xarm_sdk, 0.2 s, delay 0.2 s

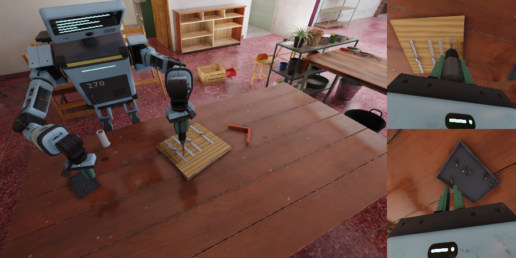R 596 -166 48, 0 0 -100, -28 -96 0, 11. L 669 275 221, 0 0 -100, 1 -100 0, 34. Base. Camera 1260 88 766, -70 29 -66, 40 91 -3
right.set_servo_cartesian([595.9, -165.9, 48.2, -179.9, 0.0, -16.3])
right.set_gripper_position(84)
left.set_servo_cartesian([669.2, 275.4, 221.1, 179.7, 0.0, 0.6])
left.set_gripper_position(260)
base.move(0.0, 0.0, 0.0)

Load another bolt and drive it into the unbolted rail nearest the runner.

right.set_servo_cartesian([611.4, -171.8, 30.0, -180.0, 0.0, -16.9])
left.set_servo_cartesian([666.7, 275.2, 205.1, 179.7, 0.0, 0.6])
left.set_gripper_position(0)
base.move(0.1, 0.2, 0.0)
